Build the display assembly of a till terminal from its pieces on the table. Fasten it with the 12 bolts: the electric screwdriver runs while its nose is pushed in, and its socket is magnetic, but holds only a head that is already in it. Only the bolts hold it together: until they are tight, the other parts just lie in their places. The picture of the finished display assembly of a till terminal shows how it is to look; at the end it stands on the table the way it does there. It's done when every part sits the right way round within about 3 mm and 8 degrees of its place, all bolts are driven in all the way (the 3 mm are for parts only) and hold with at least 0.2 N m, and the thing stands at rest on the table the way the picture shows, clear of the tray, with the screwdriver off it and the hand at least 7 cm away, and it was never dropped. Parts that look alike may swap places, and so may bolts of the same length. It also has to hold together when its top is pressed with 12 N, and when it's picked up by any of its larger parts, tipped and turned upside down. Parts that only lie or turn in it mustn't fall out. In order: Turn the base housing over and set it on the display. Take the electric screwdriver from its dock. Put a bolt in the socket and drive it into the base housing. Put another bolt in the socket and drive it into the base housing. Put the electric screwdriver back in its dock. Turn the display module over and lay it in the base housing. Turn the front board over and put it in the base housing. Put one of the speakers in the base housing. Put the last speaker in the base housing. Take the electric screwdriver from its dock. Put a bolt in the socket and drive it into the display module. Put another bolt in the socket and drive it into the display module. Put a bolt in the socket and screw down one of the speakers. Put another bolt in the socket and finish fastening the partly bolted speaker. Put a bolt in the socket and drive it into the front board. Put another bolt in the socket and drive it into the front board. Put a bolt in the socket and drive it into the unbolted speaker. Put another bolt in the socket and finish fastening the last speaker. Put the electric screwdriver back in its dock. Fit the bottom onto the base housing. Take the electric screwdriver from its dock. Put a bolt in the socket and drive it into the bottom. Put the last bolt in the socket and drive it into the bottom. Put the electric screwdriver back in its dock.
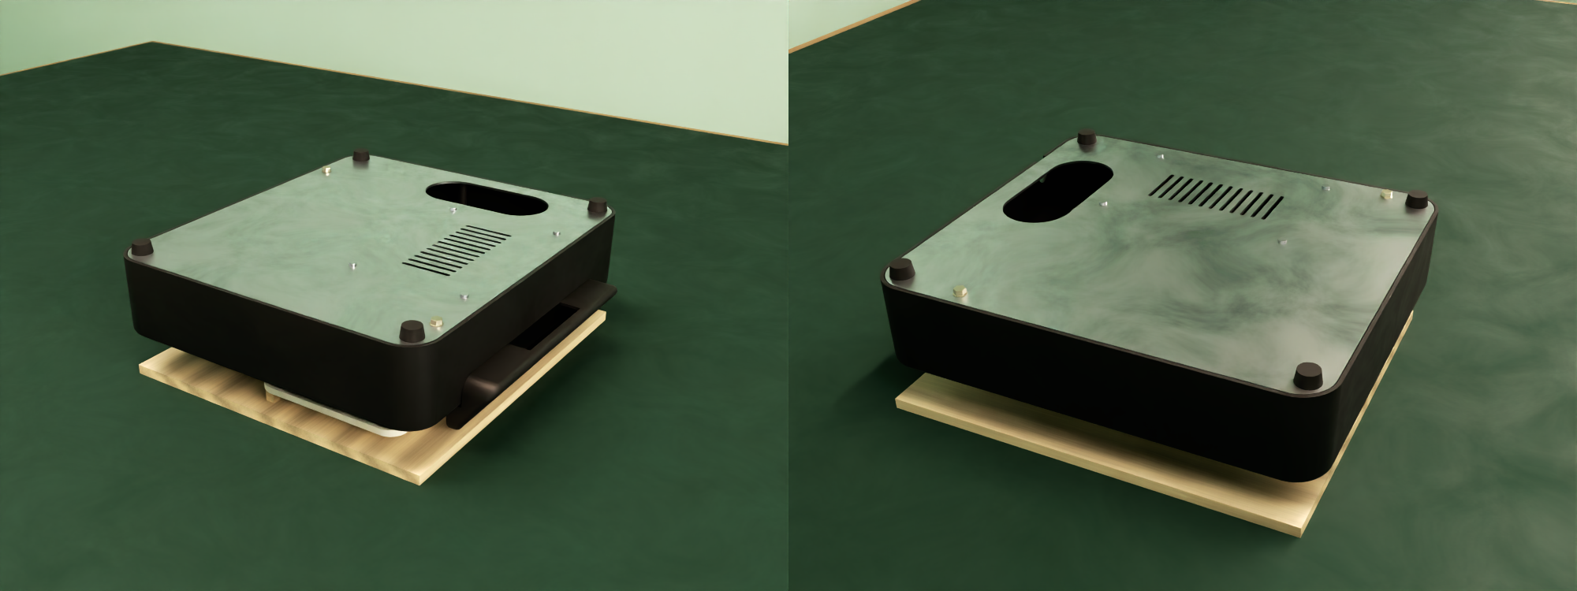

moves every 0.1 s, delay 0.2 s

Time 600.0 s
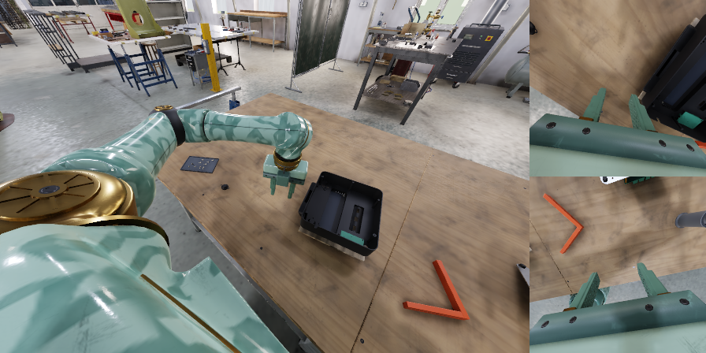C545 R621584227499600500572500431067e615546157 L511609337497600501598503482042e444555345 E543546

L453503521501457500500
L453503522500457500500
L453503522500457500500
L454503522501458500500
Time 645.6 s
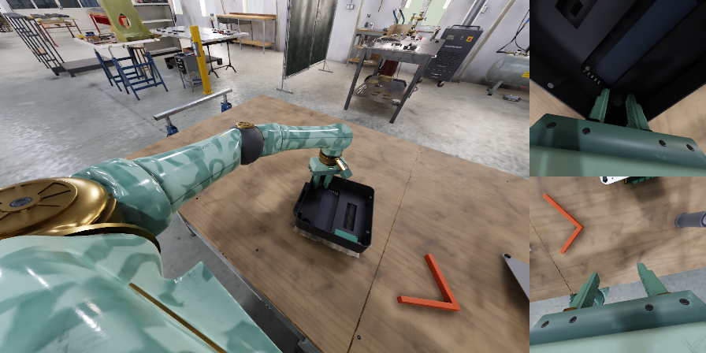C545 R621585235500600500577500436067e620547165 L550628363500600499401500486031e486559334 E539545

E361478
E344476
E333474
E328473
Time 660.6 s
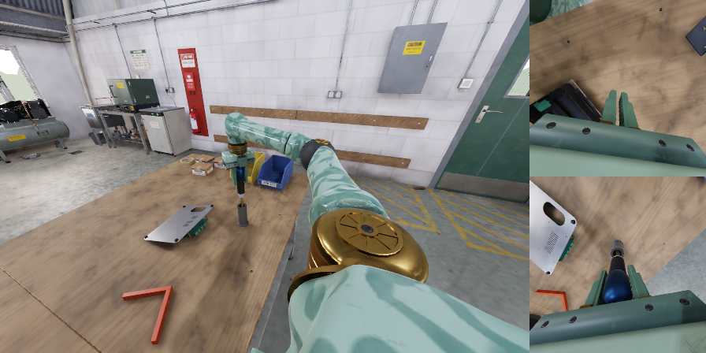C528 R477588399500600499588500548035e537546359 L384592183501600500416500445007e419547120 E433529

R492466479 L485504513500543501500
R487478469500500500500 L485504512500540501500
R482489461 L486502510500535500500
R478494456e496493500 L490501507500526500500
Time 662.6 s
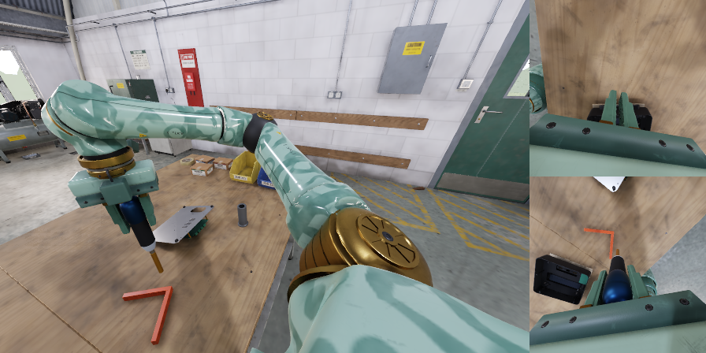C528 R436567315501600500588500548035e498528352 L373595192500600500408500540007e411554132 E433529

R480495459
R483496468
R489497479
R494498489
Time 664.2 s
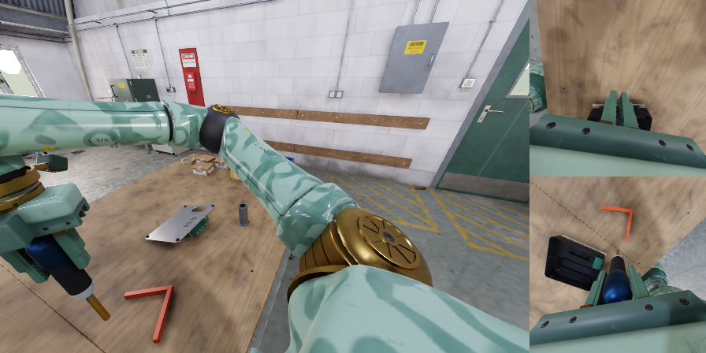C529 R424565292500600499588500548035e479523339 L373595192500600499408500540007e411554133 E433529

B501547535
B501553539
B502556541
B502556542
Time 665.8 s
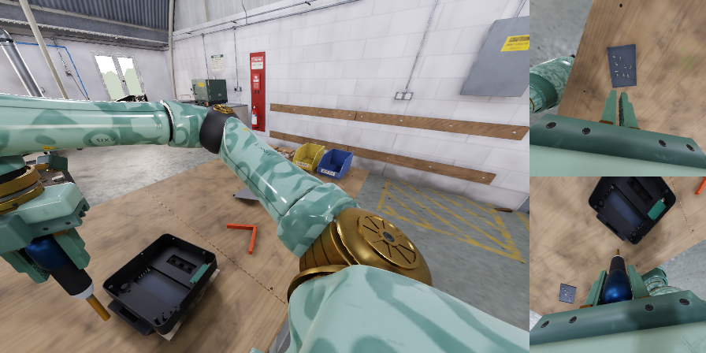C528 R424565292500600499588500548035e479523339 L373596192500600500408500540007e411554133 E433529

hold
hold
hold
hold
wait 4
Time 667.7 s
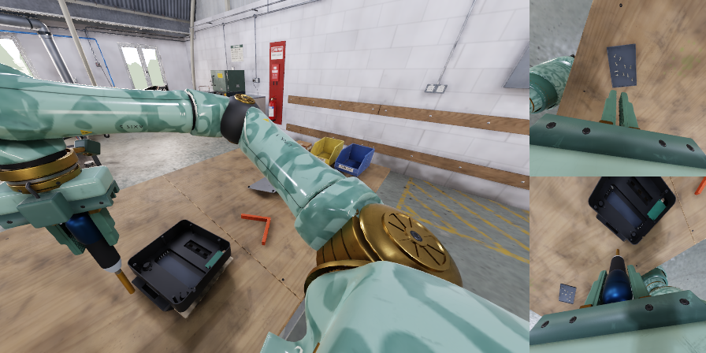C532 R434564303500600499594500535035e494521341 L369594210500600500415500552007e399553146 E441532

E650563
E642560
E622551
E593539
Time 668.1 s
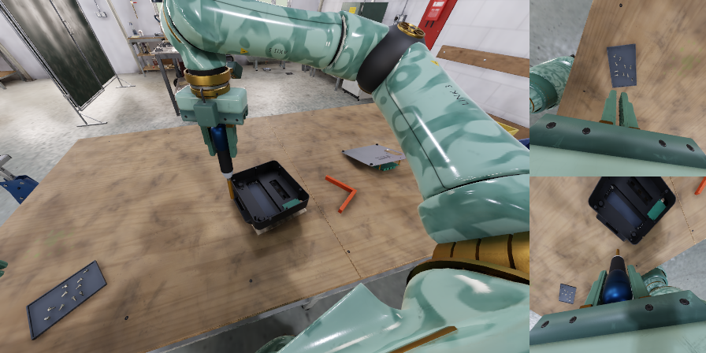C546 R487559329500600499597500477035e558516328 L382589288500600500458500591007e371548218 E475546

E557524
hold
hold
hold
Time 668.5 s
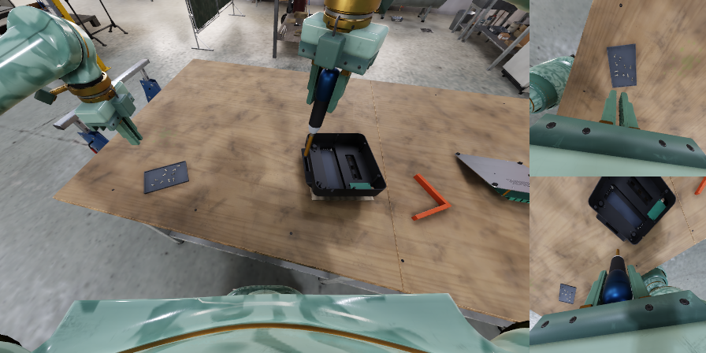C557 R531555328499600499578500437035e595512295 L419585337500600500502500600007e379544279 E501557

hold
hold
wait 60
L500500500500497500500
L499502500500492500500
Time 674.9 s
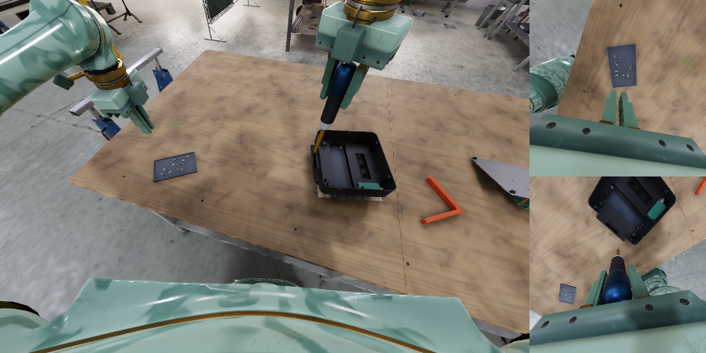C558 R535555327499600499575500434035e597512292 L423585340500600500505500600007e380544283 E503558

L498505500500483500500
L497508500500474500500
L497510501500466500500
L497512501500461500500
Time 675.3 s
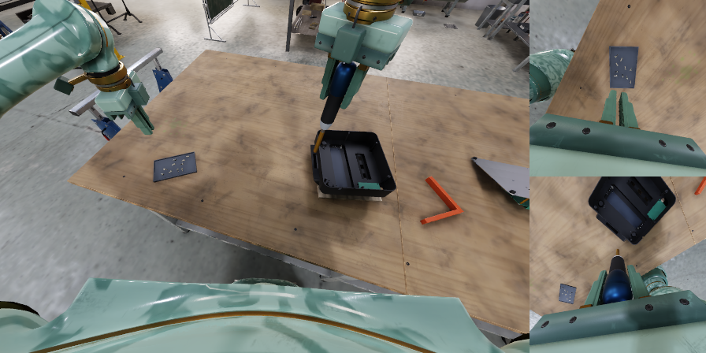C558 R535555327499600499575500434035e597512292 L423587340500600499487501599007e380544283 E503558

L497512501501458500500
L496513501501457500500
L496513502500457500500
L497513502500457500500
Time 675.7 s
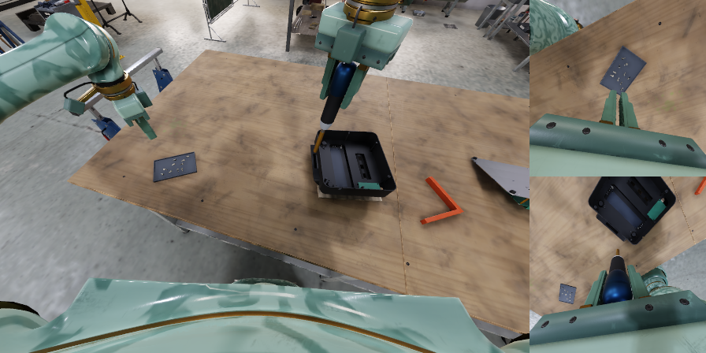C558 R535555327499600499575500434035e597512292 L422592341500600500435500576007e380544283 E503558

L497513501500457500500
L496513501500456500500
L495513502500456500500
L496513503500457500500
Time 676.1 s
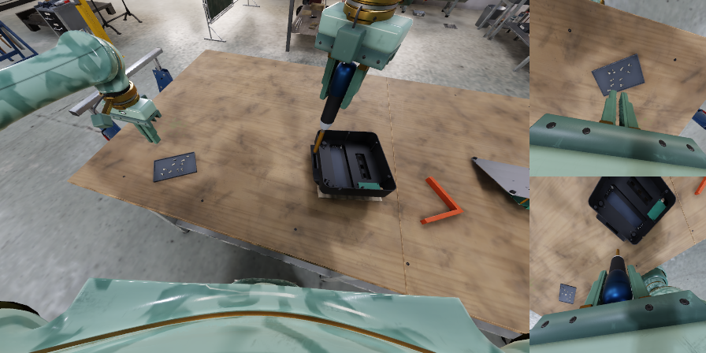C558 R535555327499600499575500434035e597512292 L420598342500600500402500522007e379544282 E503558

L497513502501457500500
L497512501501457500500
L497512500500457500500
L497512501500457500500
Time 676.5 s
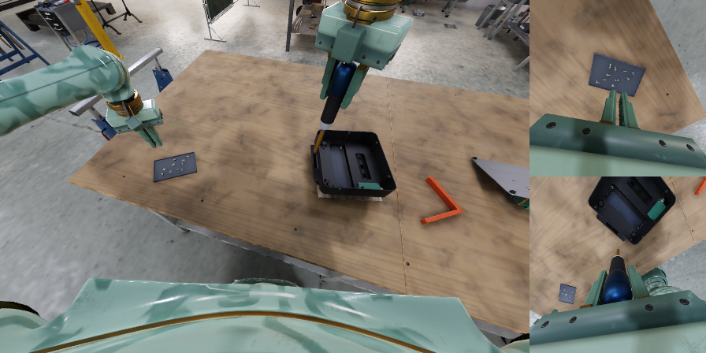C558 R535555327499600499575500434035e597512292 L418604343500600500409500459007e380544282 E503558

L497512501501457500500
L497512501501457500500
L497513501500457500500
L497513502500458500500
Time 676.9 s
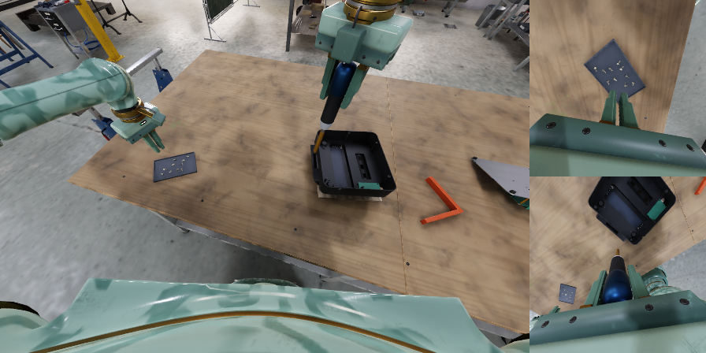C558 R535555327499600499575500434035e597512292 L417610344500600500452500412007e380545282 E503558

L498516501500464500500
L500520499501471500500
L500524498501481500500
L499525499501490500500
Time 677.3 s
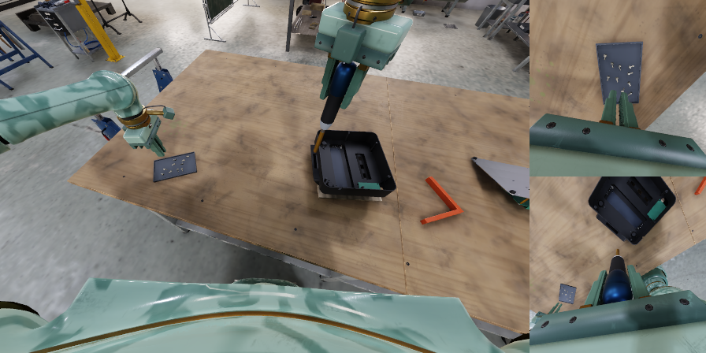C558 R535555327499600499575500434035e597512292 L416616345500600500507500400007e381546283 E503558

L499521499500496500500
L499515500
L500507500
L500502500
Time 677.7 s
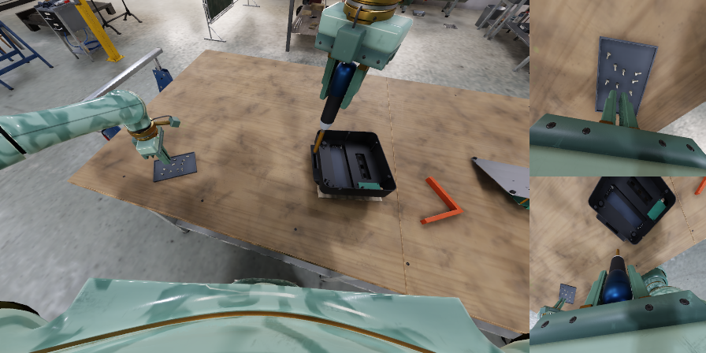C558 R535555327499600499575500434035e597512292 L416626344500600500521500402007e382550284 E503558

hold
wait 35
L500502499
L500504500
L499505500
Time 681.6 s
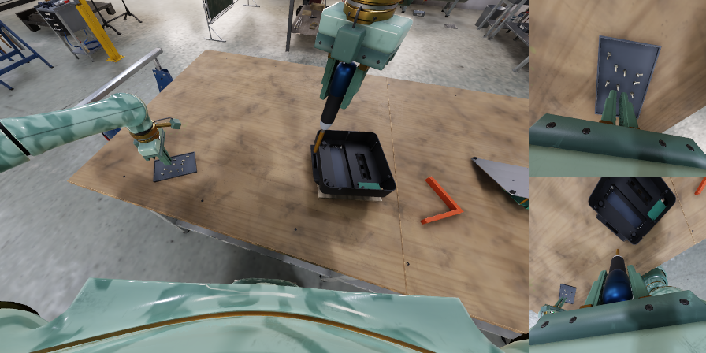C558 R535555327499600499575500434035e597512292 L416627345500600500521500402007e382551284 E503558

L499505500
L500505500
L500504500
L500504500
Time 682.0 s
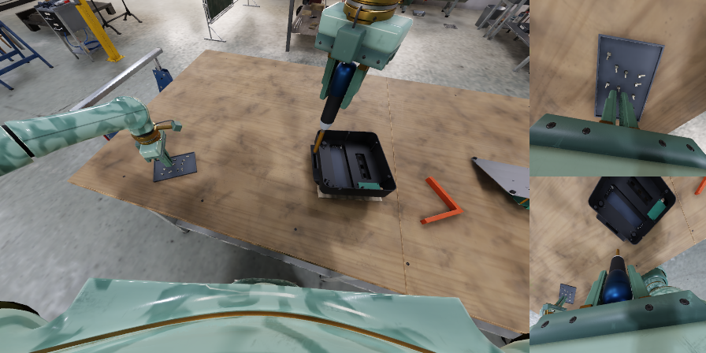C558 R535555327499600499575500434035e597512292 L415630345500600500521500402007e383552284 E503558

L499505500
L499504500
hold
hold
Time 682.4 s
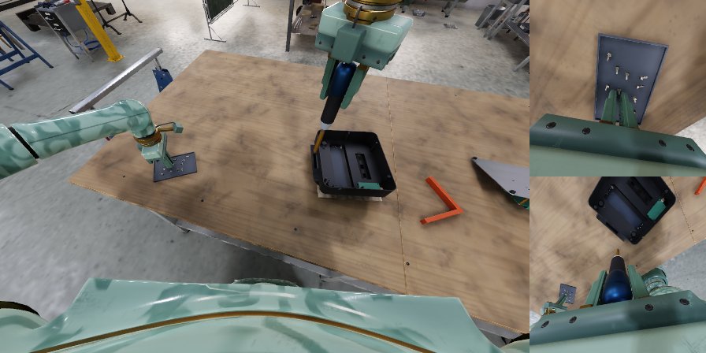C558 R535555327499600499575500434035e597512292 L415632345500600500521500402007e383553285 E503558

hold
hold
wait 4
L500500499
hold
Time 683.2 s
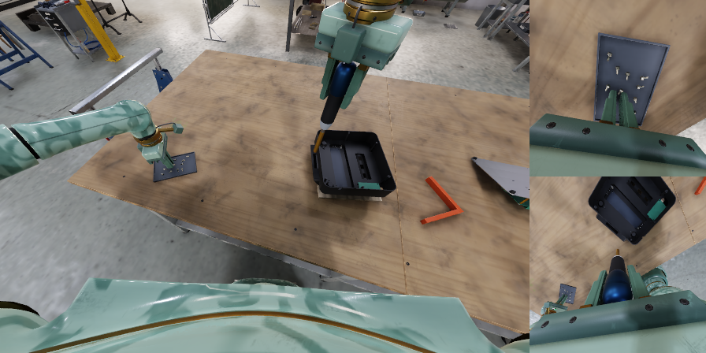C558 R535555327499600499575500434035e597512292 L415632345500600500521500402007e383553285 E503558

L500501499
hold
L500502499
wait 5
Le500505499
hold
hold
hold
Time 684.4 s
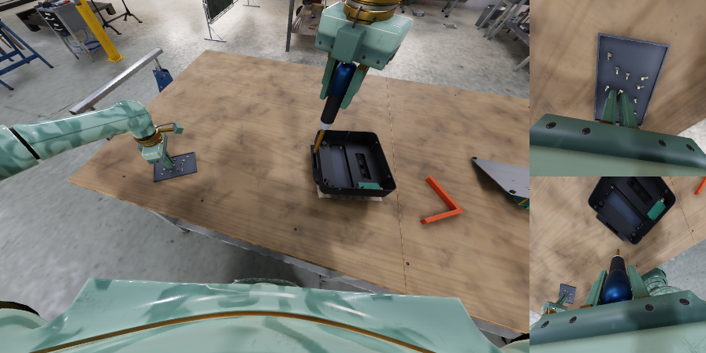C558 R535555327499600499575500434035e597512292 L415632345500600500521500402007e383554284 E503558

L500501499500500500497
hold
hold
L500501500500500500505
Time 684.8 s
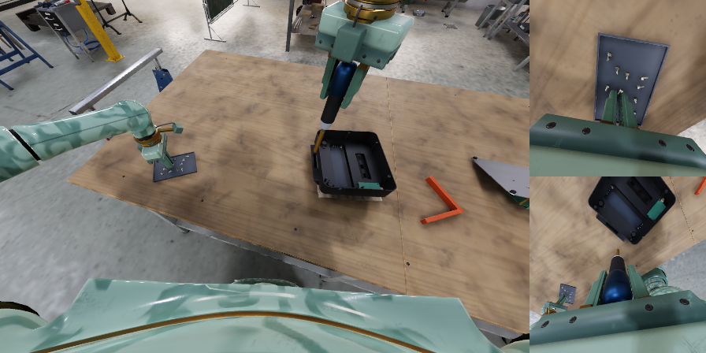C558 R535555327499600499575500434035e597512292 L415632345500600500521500402001e383554284 E503558

hold
hold
hold
hold
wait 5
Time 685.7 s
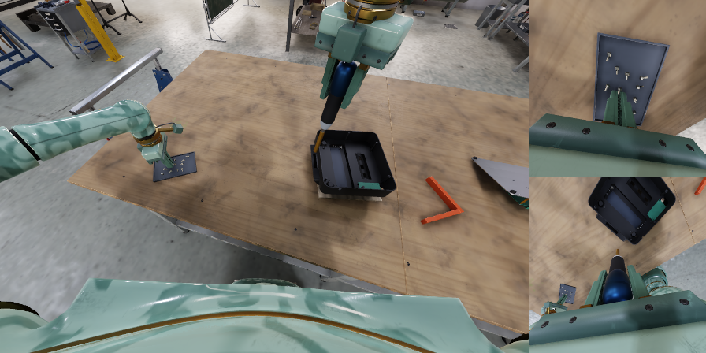C558 R535555327499600499575500434035e597512292 L415632345500600500520500402003e383554284 E503558

hold
hold
hold
hold
hold
L500501500500500500495
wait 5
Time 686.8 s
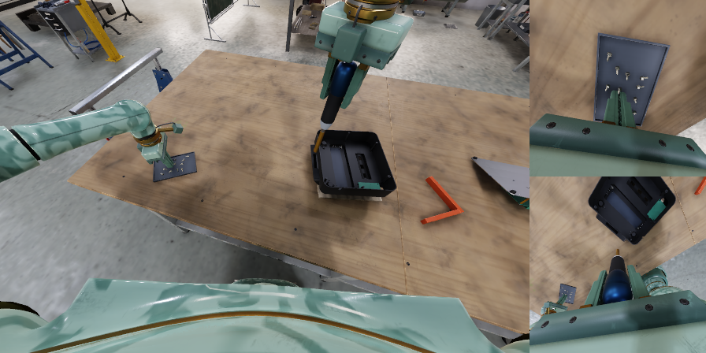C558 R535555327499600499575500434035e597512292 L415632345500600500520500402002e383554284 E503558

hold
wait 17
R498501500 L500500499
R495504500 L501496499
R490510500 L501488499
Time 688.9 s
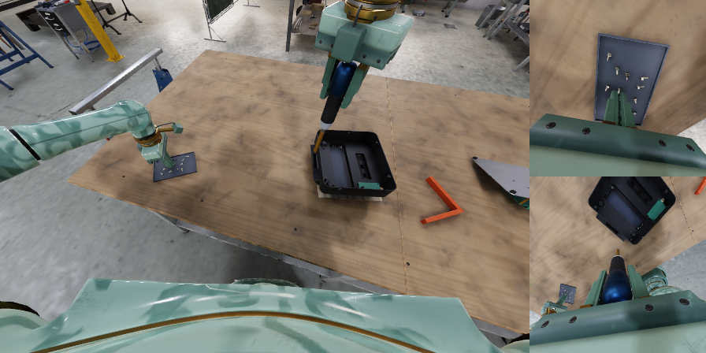C558 R535555327499600499575500434035e597512292 L415632345500600500520500402002e383554284 E503558

R486516501501500500500 L502479499501502500500
R487520501 L505475498502509499500
R491521501 L511475498503517497500
R496517500 L518482497504527496500
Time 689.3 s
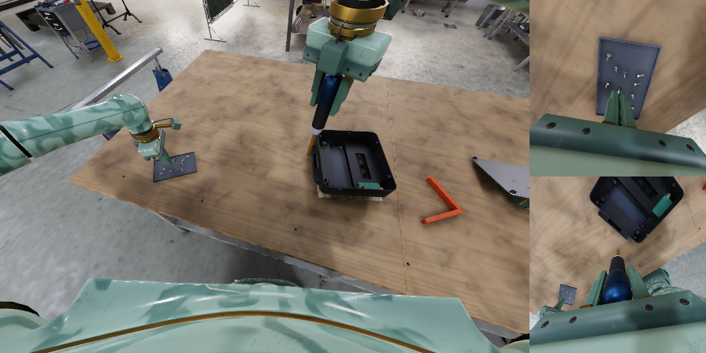C558 R530560327500600500575500434035e595515294 L416626345500600501518501402002e382552283 E503558

R498510499 L524490496506535495500
R499504499 L527497496508540495500
L528498496509542495500
L528499496510543496500
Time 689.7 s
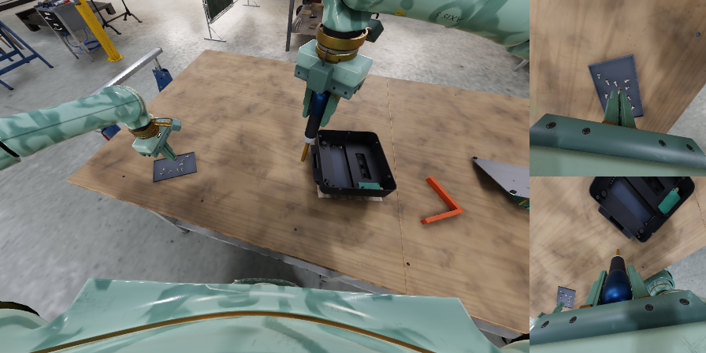C558 R528567328499600500575501434035e593519296 L424620344508599507475509404002e380550281 E503558

L527499496512542497500
L527499496514542497500
L527498495515542498500
L528498495516541499500
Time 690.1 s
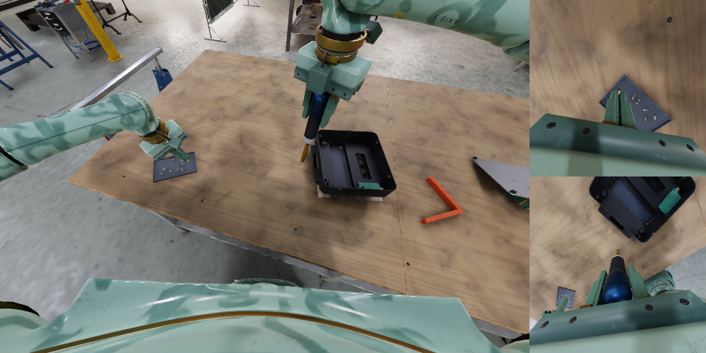C558 R528567328499600500575501434035e593520296 L436620342520597514425524439002e380554280 E503558

L529497494517540500500
L529497494518540500500
L527498495519540501500
L527498496521539502500e502505499
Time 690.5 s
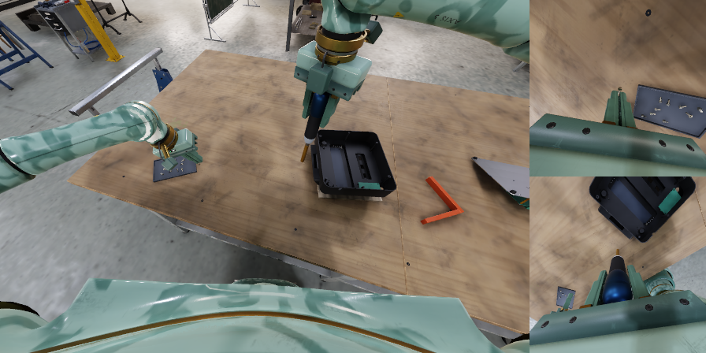C558 R528567328499600500575501434035e593520296 L448619340531593521405532499002e379557278 E503558

L527498496522538503500
L527498495523537504500
L527498494524537504500
L527498494526536505500
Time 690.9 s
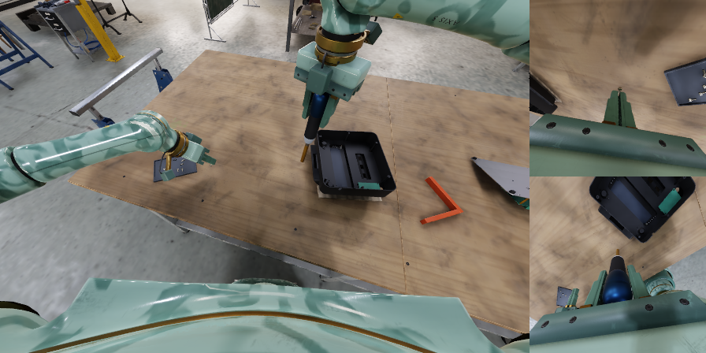C558 R528568328499600500575501434035e593520296 L460619338543586527422520559002e381560278 E503558

L528498494527535506500
L528498494528534506500
L527497495528533507500
L527496495529532507500
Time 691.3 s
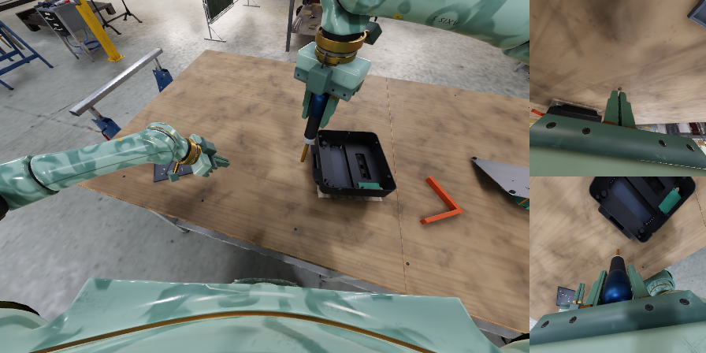C558 R528568328499600500575500434035e594520296 L472618336553578534463485592002e382564278 E503558

L528496495531531508500
L528497495532529509500
L527497495532528509500
L527497495533527510500
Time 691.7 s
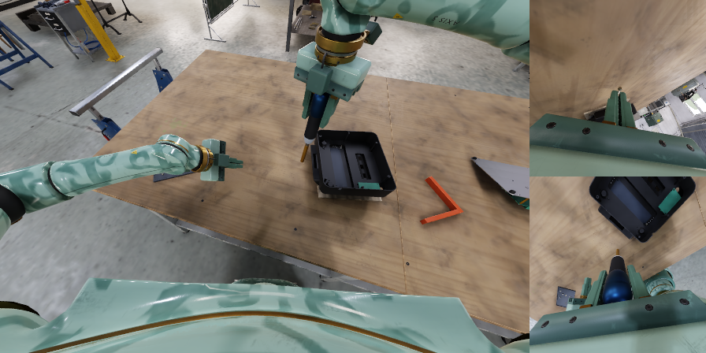C558 R528568328499600500575500434035e593520296 L483617334562568539510444582002e385568280 E503558

L527497495534526510500
L527497495535525510500
L527497494535524511500
L527497493536522512500
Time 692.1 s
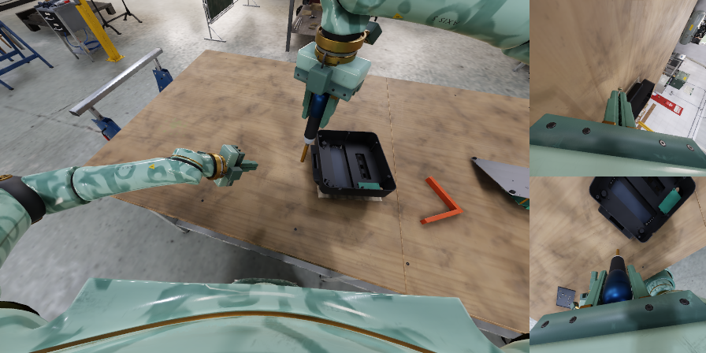C558 R528568328499600500575500434035e593520296 L495616332569557544545418535002e390572282 E503558

L526496494537520512500
L526497495537519512500
L527497495538518513500
L527497494538517513500
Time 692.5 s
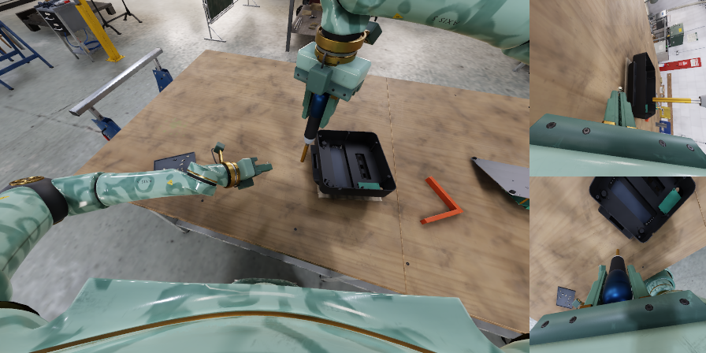C558 R528568328499600500575501434035e593520296 L506615330575545548561426474002e396576284 E503558

L526496494539515513500
L526496495537513512500
L527497497532511511500
L525498500525508509500
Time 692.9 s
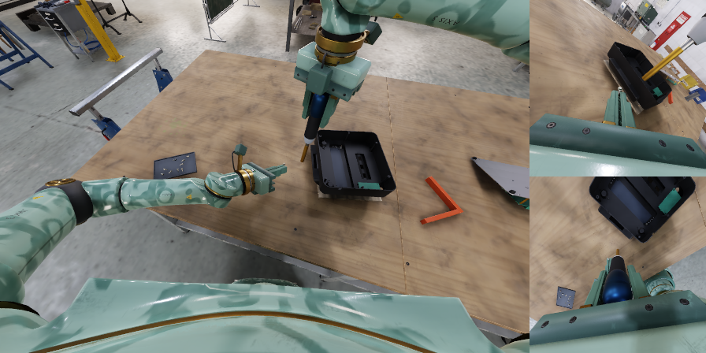C558 R528568328499600500575500434035e593520296 L518614328580531551560467427002e403581286 E503558

L522498504516505505500
L516498505508503502500
L509498503
L503499501
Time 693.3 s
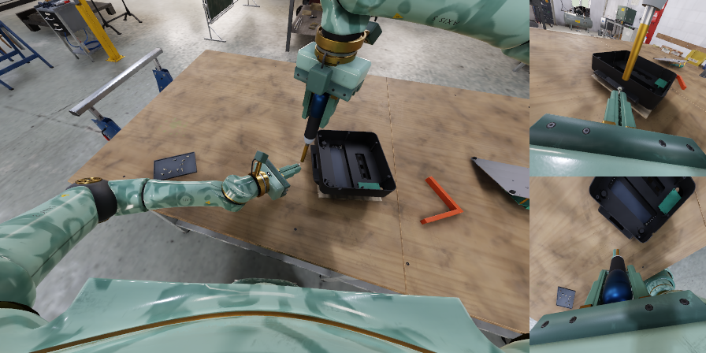C558 R528568328499600500575500434035e593520296 L528613329583523551553499415002e412584288 E503558

hold
L500499500
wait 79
R500500500
R501502501
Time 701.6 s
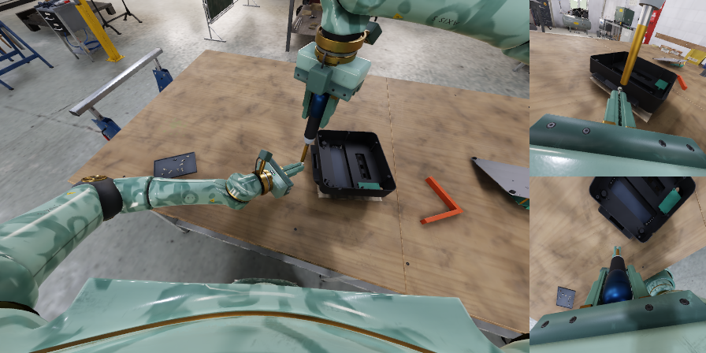C558 R528568328499600500575501434035e593520296 L530613330583523551552500415002e415584289 E503558

R502504501
R503504502
R502503502
R501502501
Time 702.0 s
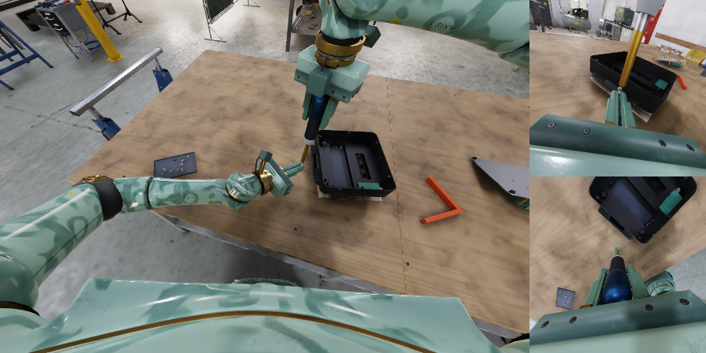C558 R529569329499600500575500434035e594521296 L530613330583523551552500415002e415584289 E503558

hold
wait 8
R501499500
R501500500500502500500
R500500500500513500500
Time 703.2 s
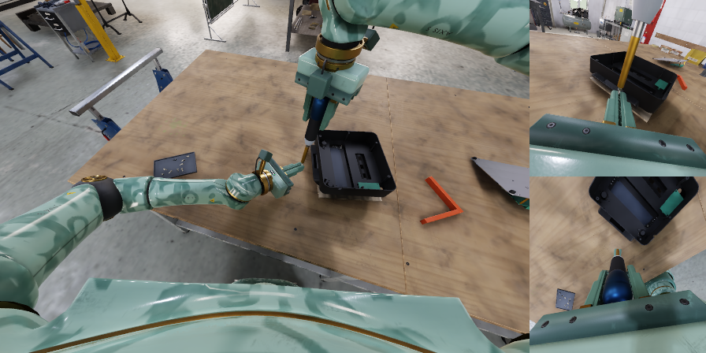C558 R529571329499600500575501434035e594522296 L530613330583523551552500415002e415584289 E503558

R500500500500526500500
R498499500500533499500
R499499499500535500500
R499500499500535500500
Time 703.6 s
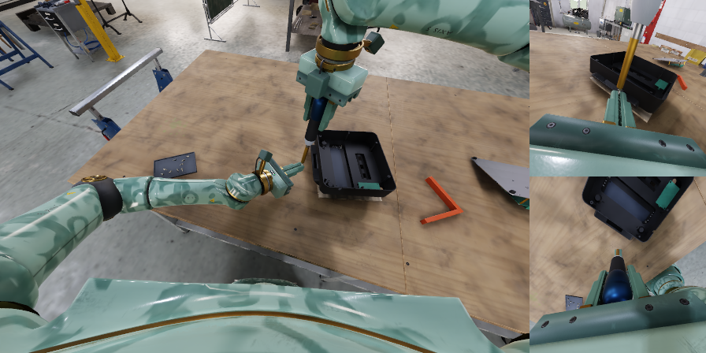C558 R530571330500600500561500421035e594521296 L530613330583523551552500415002e415584289 E503558

R500500499500535500500
R500500498500535500500
R500500498500535500500
R501499499500534500500
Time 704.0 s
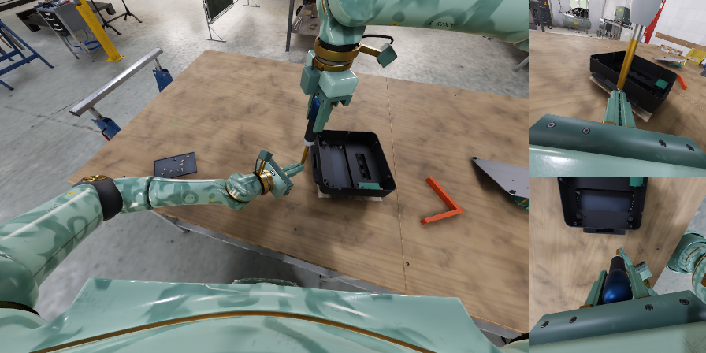C558 R529571330500600500514500401035e593515295 L530613330583523551552500415001e414584289 E503558

R501499500500534500500
R501499500500535500500
R499498500500535499500
R499498500500535499500
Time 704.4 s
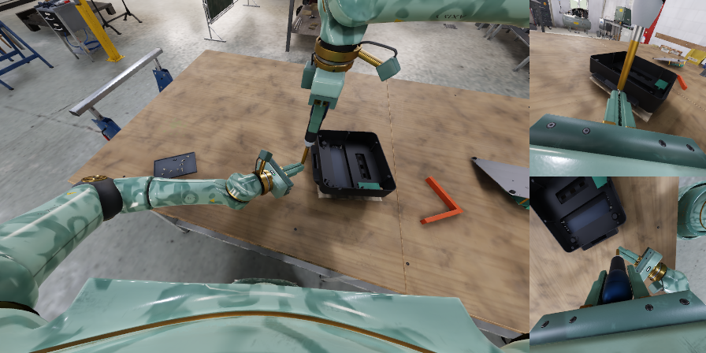C558 R530572330500600500463500407035e592510294 L530613330583523551552500415002e415584289 E503558

R500498500500533500500
R500498500500522500500
hold
hold
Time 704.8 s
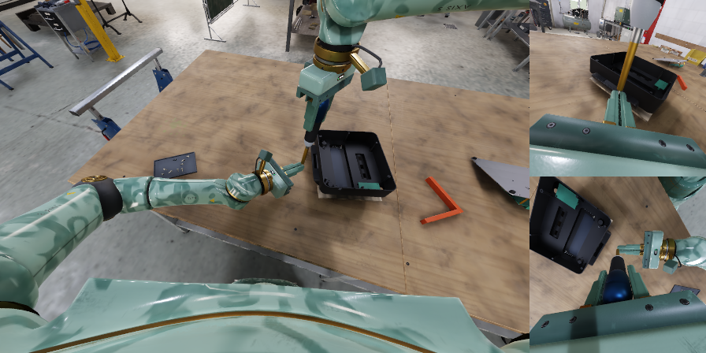C558 R530572330500600499422500437035e590505292 L530613330583523551552500415002e415584289 E503558

hold
hold
hold
hold
hold
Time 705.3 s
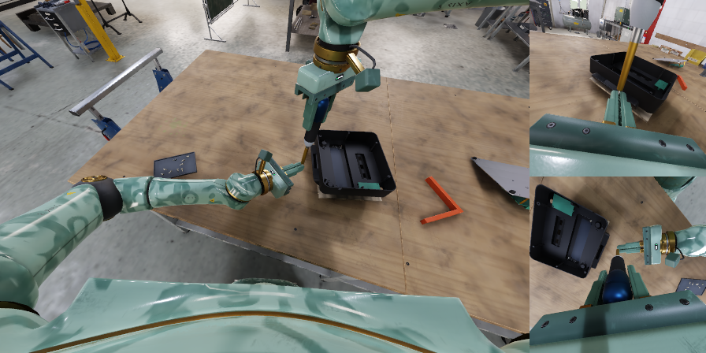C558 R529572330500600499418500443035e590504292 L530613330583523551552500415002e415584289 E503558

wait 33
L500500499500500501515
L500500499500500501508
hold
hold
hold
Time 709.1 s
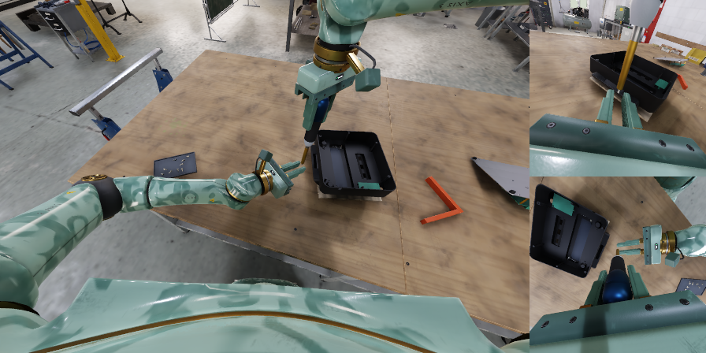C558 R529572330500600499418500443035e590504292 L530613330583524551553500415009e415584290 E503558

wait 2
R500496499
R501492499
R504488497
R510486495
R521488492 L496500500496499498500
